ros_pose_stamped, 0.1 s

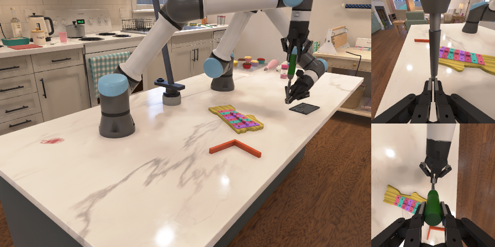R 561 163 292, -1 -1 -100, 100 -7 -1, 29. L 566 183 96, -16 -89 -43, -98 17 1, 3. Camera 979 -1115 516, -57 72 -39, 78 62 1
right_pose: {position: {x: 0.5611, y: 0.1626, z: 0.2917}, orientation: {x: 0.731, y: 0.682, z: -0.006, w: 0.002}}
right_gripper: {position: 0.0288}
left_pose: {position: {x: 0.5655, y: 0.1833, z: 0.0958}, orientation: {x: 0.545, y: -0.648, z: 0.341, w: 0.409}}
left_gripper: {position: 0.0028}

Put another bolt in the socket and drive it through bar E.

right_pose: {position: {x: 0.5631, y: 0.1602, z: 0.2869}, orientation: {x: 0.734, y: 0.679, z: -0.006, w: 0.002}}
right_gripper: {position: 0.0000}
left_pose: {position: {x: 0.5655, y: 0.1835, z: 0.0959}, orientation: {x: 0.545, y: -0.648, z: 0.341, w: 0.409}}
left_gripper: {position: 0.0000}
